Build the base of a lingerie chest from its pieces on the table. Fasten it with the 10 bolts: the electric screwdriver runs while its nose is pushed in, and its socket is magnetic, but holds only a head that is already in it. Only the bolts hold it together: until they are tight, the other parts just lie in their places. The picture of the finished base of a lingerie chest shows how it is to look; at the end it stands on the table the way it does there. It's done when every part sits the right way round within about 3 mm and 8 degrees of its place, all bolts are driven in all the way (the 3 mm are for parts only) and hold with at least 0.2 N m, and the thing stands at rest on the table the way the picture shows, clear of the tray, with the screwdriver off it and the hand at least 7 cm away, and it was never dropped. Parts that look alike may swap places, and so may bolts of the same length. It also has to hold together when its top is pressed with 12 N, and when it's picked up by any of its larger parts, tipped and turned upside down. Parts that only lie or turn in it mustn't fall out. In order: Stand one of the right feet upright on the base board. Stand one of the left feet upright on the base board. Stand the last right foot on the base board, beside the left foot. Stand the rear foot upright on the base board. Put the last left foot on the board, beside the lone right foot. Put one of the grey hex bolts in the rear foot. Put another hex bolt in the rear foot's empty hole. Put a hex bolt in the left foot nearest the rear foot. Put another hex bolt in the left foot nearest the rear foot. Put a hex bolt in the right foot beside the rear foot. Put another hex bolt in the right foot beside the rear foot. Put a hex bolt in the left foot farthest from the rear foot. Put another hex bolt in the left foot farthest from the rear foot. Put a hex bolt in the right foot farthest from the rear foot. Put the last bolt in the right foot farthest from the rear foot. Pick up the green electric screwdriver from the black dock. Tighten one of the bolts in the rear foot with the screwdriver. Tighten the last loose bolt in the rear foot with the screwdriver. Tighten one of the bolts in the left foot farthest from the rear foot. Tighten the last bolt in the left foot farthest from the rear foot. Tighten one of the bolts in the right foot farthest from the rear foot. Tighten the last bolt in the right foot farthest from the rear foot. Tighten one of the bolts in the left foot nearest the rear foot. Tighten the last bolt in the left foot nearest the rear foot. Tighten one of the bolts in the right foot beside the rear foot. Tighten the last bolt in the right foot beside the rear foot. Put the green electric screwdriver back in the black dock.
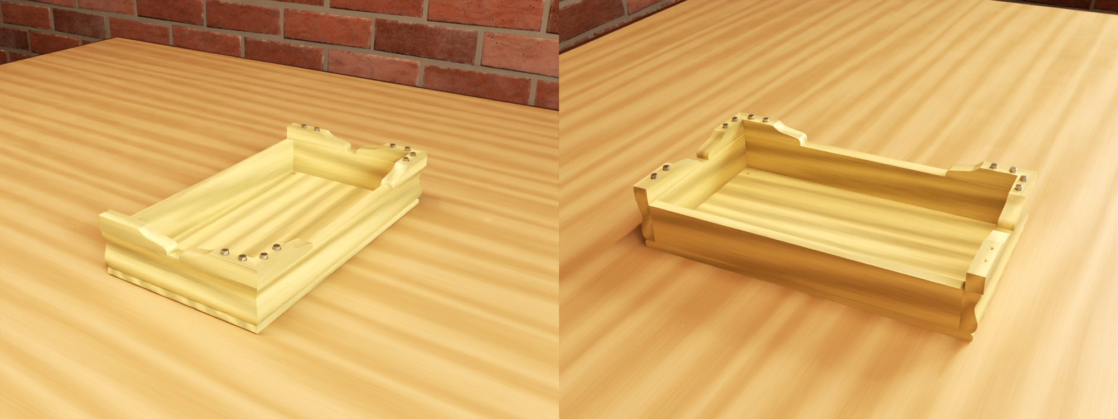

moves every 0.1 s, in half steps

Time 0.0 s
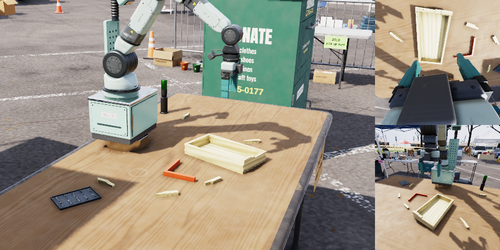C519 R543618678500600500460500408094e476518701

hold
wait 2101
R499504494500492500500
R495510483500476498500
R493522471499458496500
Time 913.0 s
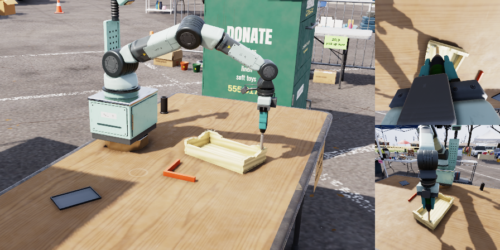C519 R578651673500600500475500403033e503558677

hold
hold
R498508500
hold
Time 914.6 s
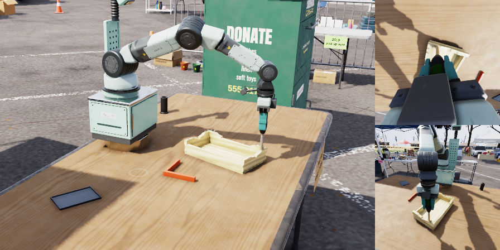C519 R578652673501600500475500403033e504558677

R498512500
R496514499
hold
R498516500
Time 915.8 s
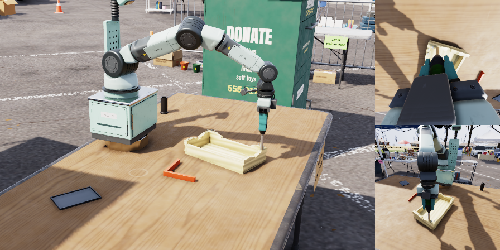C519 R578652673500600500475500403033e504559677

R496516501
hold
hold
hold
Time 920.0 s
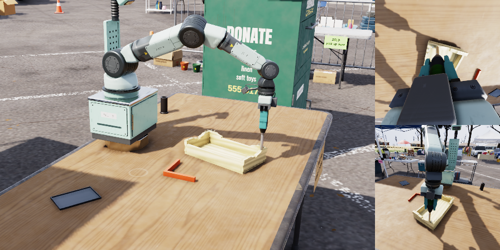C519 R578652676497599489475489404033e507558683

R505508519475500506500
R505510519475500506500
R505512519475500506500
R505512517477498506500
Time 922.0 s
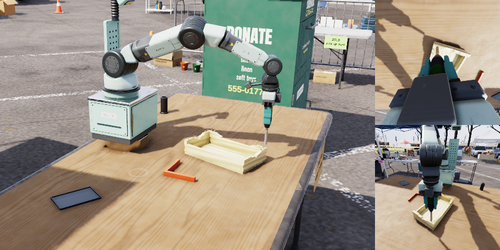C519 R582646676500600500475500403033e506559681

hold
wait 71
R498500502
R494502503
R492502503
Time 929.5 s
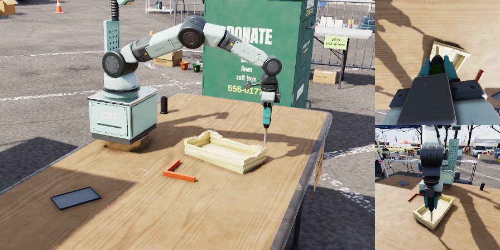C519 R582647676500600500475500403033e506558681

R492504501e495498491
R494506501
R498506500
R500504500
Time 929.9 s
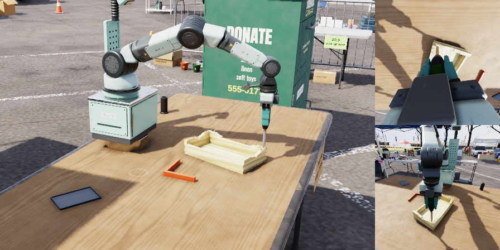C519 R581648677500600500475500403033e505558680

R500502500
R500502500
hold
R500500500
R500500502
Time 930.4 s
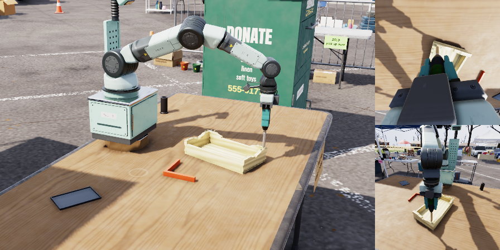C519 R581649676500600500475500403033e505559680

hold
R500502500
hold
hold
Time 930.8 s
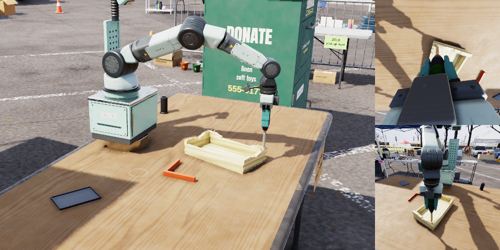C519 R581650677500600500475500403033e505559680

R500500500
R500502500
hold
R500504500
R500498500
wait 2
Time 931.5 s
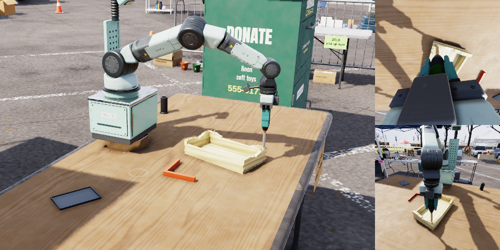C519 R581650677500600500475500403033e505559680

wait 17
R500500500
R500502500
R500504500
R500506500
R498508500
R498510500
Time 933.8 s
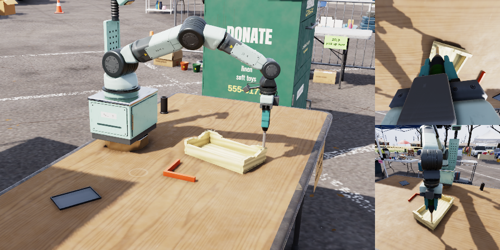C519 R581650677500600500475500403033e506559680

hold
hold
R498508500
hold
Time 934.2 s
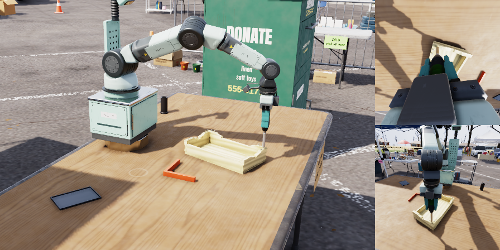C519 R581650677501600500475500403033e505559680

hold
hold
R498510500
hold
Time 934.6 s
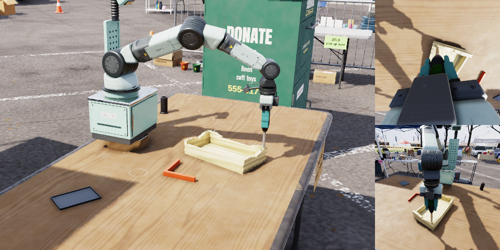C519 R581651677501600500475500403033e505559680

R498508502
hold
hold
hold
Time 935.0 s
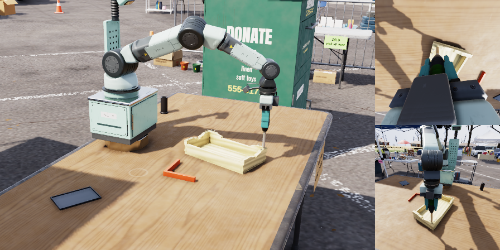C519 R581651677501600499475500403033e505559680

hold
hold
R500510502
hold
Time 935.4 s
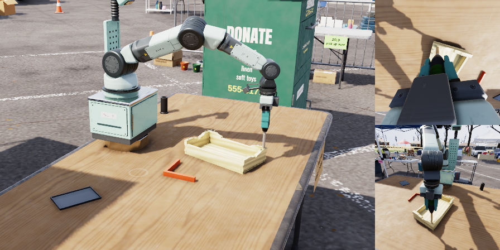C519 R581651677500600499475500403033e506559680

hold
hold
R498508500
hold
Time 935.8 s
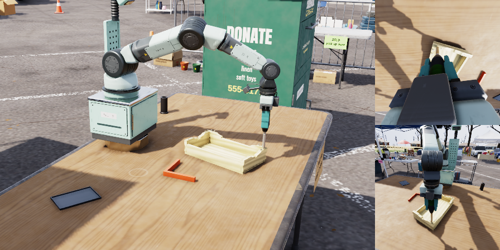C519 R581651677500600500475500403033e506559680

hold
hold
R498510502
hold
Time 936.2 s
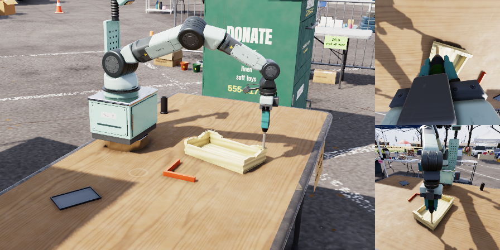C519 R581651677501600499475500403033e506559680

hold
hold
R498510500
hold
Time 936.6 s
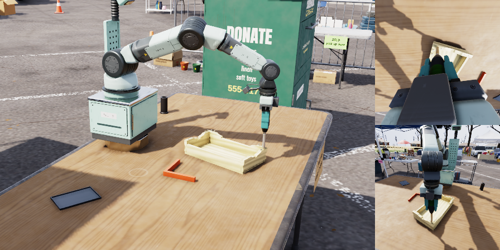C519 R581651677501600499475500403033e506559680

R498510500
R498512500
hold
R498512500
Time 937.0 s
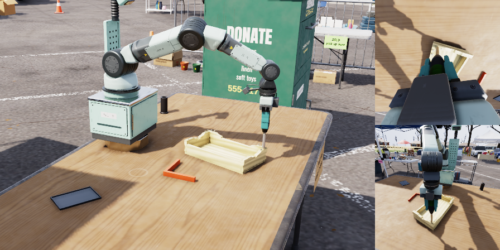C519 R581652677501600500475500403033e506559680

hold
R498512500
R498514500
R496516501
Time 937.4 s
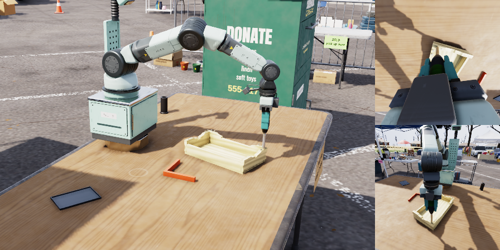C519 R581652677501600500475500403033e506560680

hold
R498518500
hold
hold
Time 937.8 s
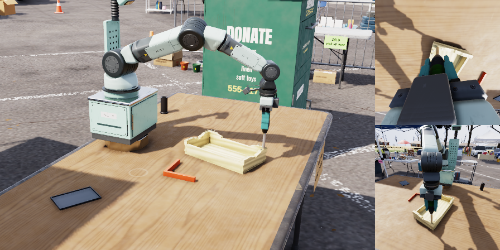C519 R581652677500600500475500403033e506560680

hold
hold
hold
hold
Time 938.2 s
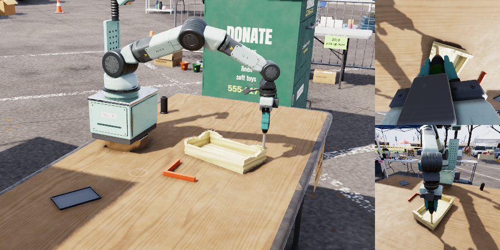C519 R581652677500600500475500403033e506560680

hold
R496518503
hold
hold
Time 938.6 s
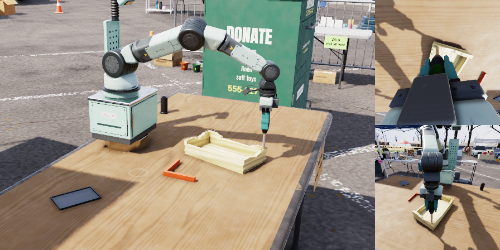C519 R581652677501600499475500403033e506560680

hold
hold
hold
hold
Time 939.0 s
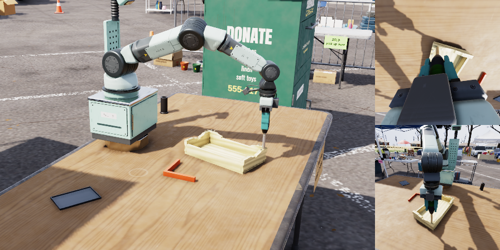C519 R581652677501600499475500403033e506560680

hold
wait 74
R496514503
R498508502498500500500
R501502506494500503500
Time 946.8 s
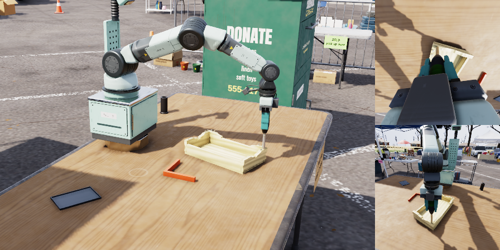C519 R581652677501600499475499403033e506559680

R504500512488500504500
R505504517481500505500
R505506521477500506500
R505506521475500506500
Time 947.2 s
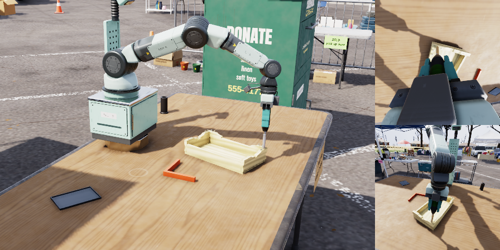C519 R582652680497599485475485404033e509559689

R503510522475500506500
R503510520477500506500
R502510516479500505500
R502510514481500505500
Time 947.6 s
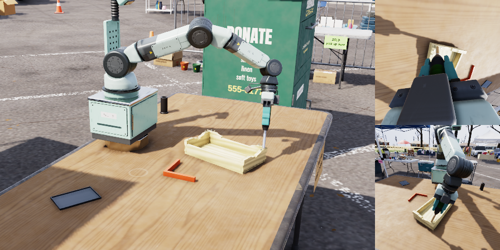C519 R583652684493595469476468408033e514562700

R502508510486500504500
R501504506492500503500
R500500502
R498496502
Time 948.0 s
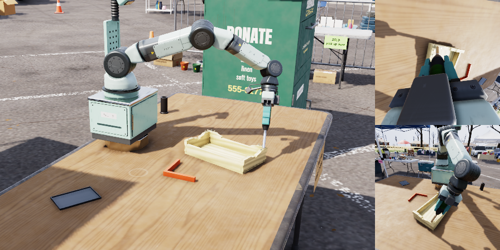C519 R583653686490591460477459412033e515564705

R499490504
R500478502504500499500
R501452494516500496500
R497438482531500493500
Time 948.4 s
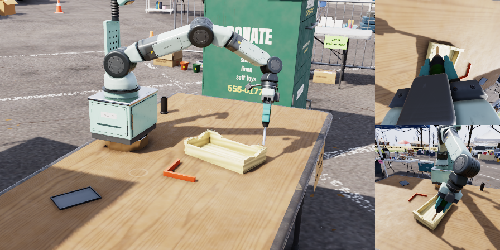C519 R583648686492593465476464410033e513560702

R494456477543500489500
R496484474547500489500
R499512478539500490500
R500528488523500492500
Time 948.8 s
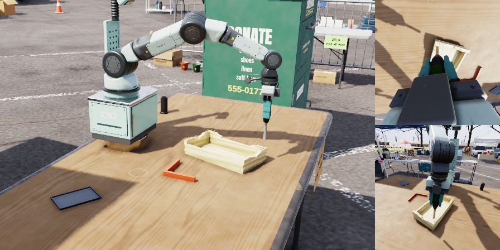C519 R582644681499600495475495403033e506555686

R499520496510500497500
hold
hold
hold
R500498500
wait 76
R498500500
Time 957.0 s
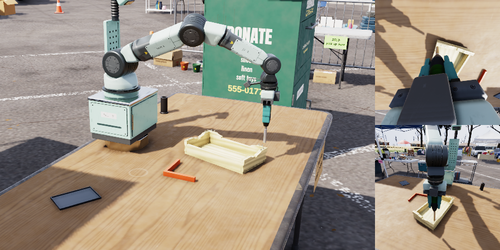C519 R582646680501600499475500403033e506557683

R494502501
R492504501
R494506501e497502490
R496506501
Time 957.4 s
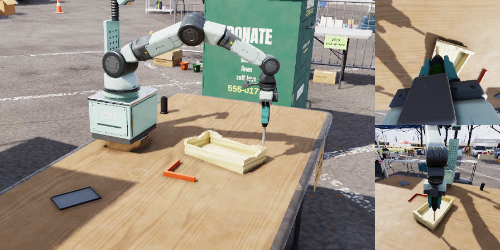C519 R581648681501600499475500403033e505556682

R496504501
R498502500
hold
R500502498
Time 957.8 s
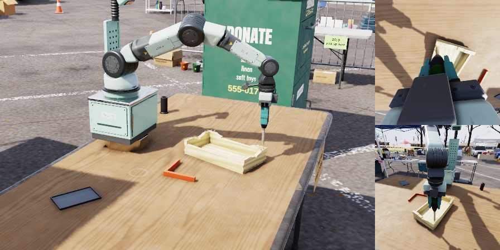C519 R580649681501600499475500403033e505556682

hold
R500500500
R500500500
R500502500
R500502500
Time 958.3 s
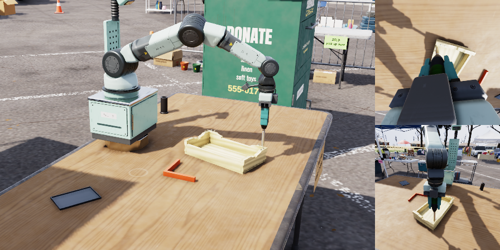C519 R580649681501600499475500403033e505557682

hold
R500504500
R500498500
hold
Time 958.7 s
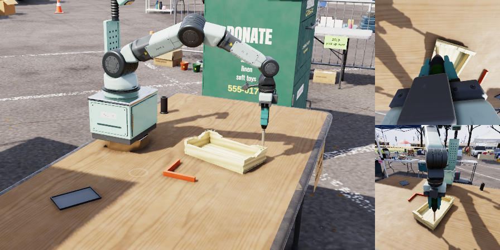C519 R580649681501600500475500403033e505557682

hold
hold
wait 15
R500502500
R500504502
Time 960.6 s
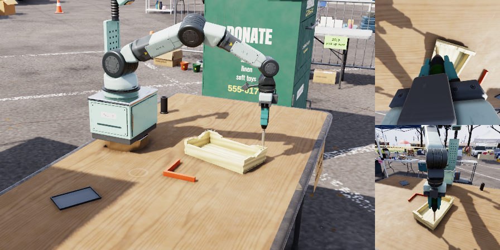C519 R580649681501600499475500403033e505557682

R498508502
R498510502
R498512500
R498512502
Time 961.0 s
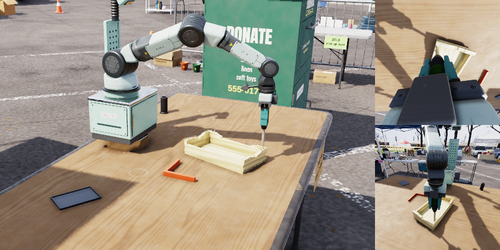C519 R580650681501600499475499403033e506557682

R498512502
hold
hold
R498510500502500502500
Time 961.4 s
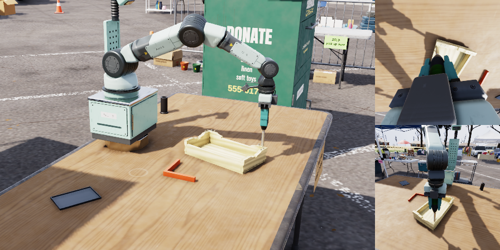C519 R580650681501600499475499403033e506557682

hold
hold
hold
hold
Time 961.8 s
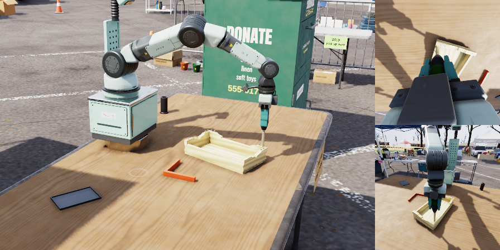C519 R580651681501600499474500403033e506557682

hold
R498510500
hold
hold
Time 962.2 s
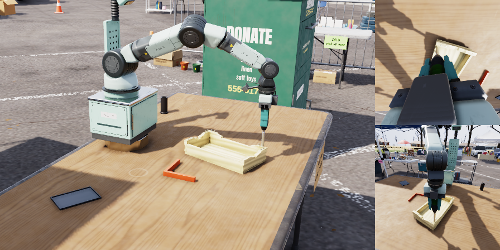C519 R580651681501600500475500403033e506558682

hold
hold
hold
hold
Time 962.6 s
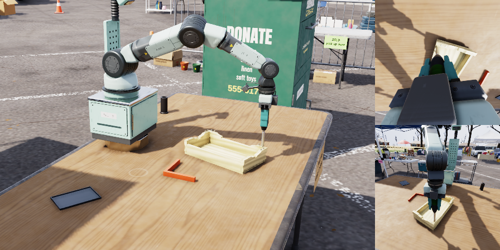C519 R580651681501600500475500403033e506558682

R498510500
hold
hold
hold
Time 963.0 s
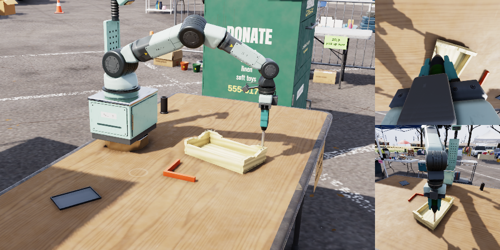C519 R580651681501600500475500403033e506558682

hold
R498510500
hold
hold
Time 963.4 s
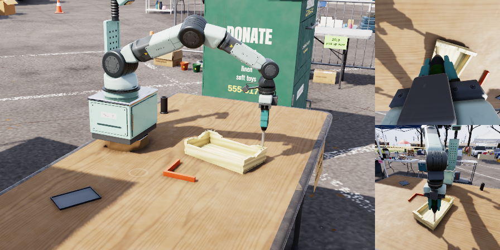C519 R580651681501600500475500403033e506558682

hold
hold
hold
hold
